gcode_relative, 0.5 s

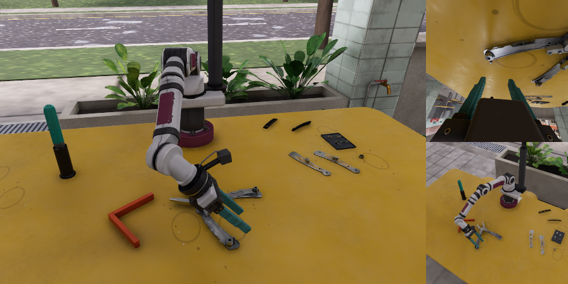R 537 57 62, 0 66 -75, -100 -1 -1, 50. Camera 1041 -95 548, -87 15 -48, 17 99 0

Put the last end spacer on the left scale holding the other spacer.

G91 G1 X-52.0 Y94.2 Z9.6 A-10.0 B-0.4 C29.8 S50.3
